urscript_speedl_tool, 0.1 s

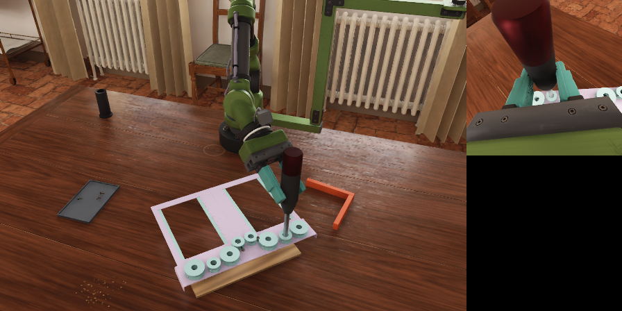R 102 517 596, 44 51 -74, -86 0 -51, 38. Camera 1478, -1 58 81, 100 1 0

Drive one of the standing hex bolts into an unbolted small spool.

speedl(in_tool([-0.009, 0.000, 0.004, 0.00, 0.00, 0.00]), a=5)
rq_move(180)
